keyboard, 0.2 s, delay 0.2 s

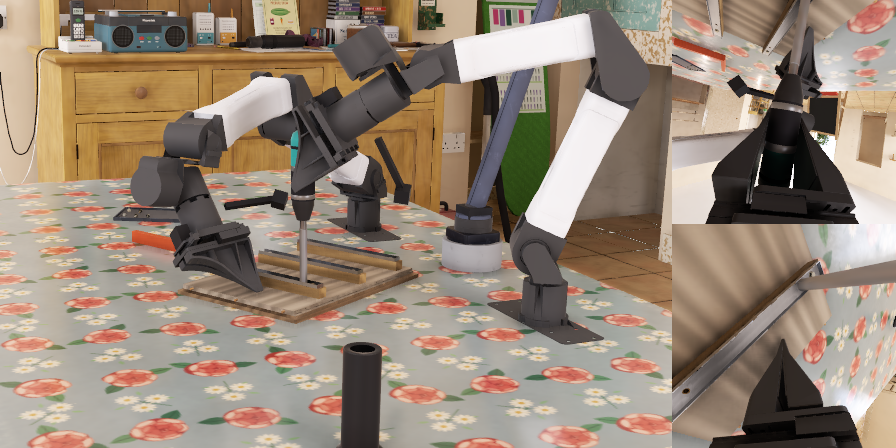R -106 446 1548, 42 79 -45, 42 -61 -68, 0. L -40 293 1549, -79 56 25, -30 0 -95, 34. Camera 473, 0 22 98, 100 -2 0

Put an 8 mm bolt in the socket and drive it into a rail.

L> x10
